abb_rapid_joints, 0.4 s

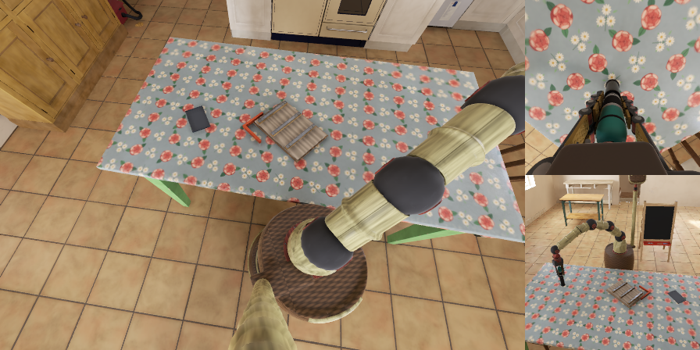R joints 71 43 17 55 -1 65 -95, 267 -727 905, -2 0 -100, 41 -91 0, 34. Torso joints 155. Base. Camera 30 162 1624, 39 -12 -91, -31 -95 0
MoveAbsJ [71.4,43.1,17.1,54.8,-0.8,65.2,-95.2], vmax, fine, tool0;
g_MoveTo 33.7;
Set_torso [154.5];
Set_base [0.0,0.0,0.0];

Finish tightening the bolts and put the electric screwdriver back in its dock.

MoveAbsJ [71.4,43.0,17.2,55.0,-0.8,65.3,-95.2], vmax, fine, tool0;
g_MoveTo 51.9;
Set_base [0.0,-0.1,0.0];
